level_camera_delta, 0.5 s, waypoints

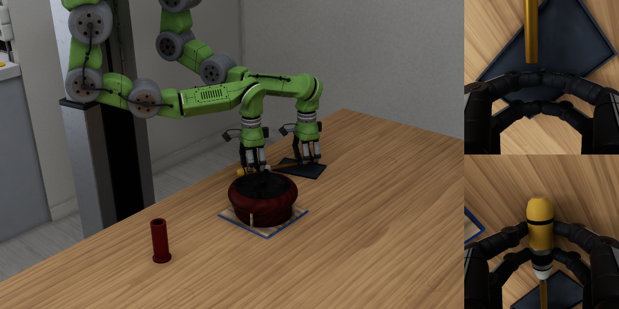R 29 850 1653, 0 100 -1, -27 1 96, 22, tips 19 -20 145, 18 19 144, -18 19 145, -18 -19 145. L 201 863 1713, 0 100 0, -28 0 96, 0, tips 18 6 130, 18 -7 130, -18 -6 130, -18 6 130. Base. Camera 883, -2 43 90, 100 4 0

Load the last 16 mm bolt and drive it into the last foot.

R500499500500501500486t500527487i501462479m501464481r501540476 L497498489500500500500t500493495i500513490m500511493r500489493 B500500501
